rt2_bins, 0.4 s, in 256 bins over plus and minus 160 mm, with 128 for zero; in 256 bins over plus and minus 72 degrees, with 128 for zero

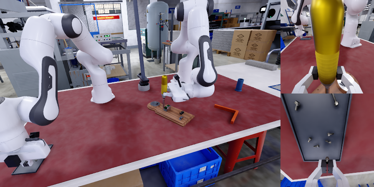R 587 -682 36, 0 0 -100, 21 98 0, 3. L 396 13 143, -26 -96 1, -96 26 0, 34. Camera 1099 -321 519, -87 22 -44, 28 96 -6

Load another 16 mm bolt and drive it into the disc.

0 128 128 129 128 128 128 238 128 128 128 128 128 128 255
